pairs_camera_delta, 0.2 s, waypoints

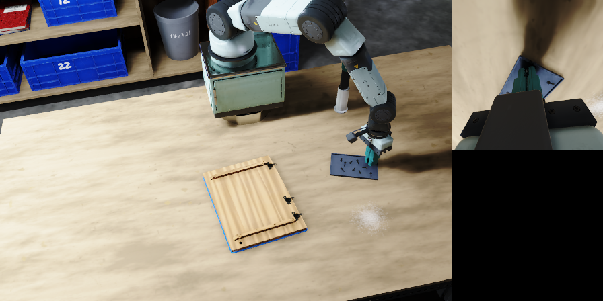R 464 31 1550, 7 70 71, 47 61 -64, 6. Camera 1173, -6 -70 -71

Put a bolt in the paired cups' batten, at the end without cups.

position x=+0 y=+0 z=+0 rotation rx=+1.0 ry=+11.3 rz=+11.6 grip=-6
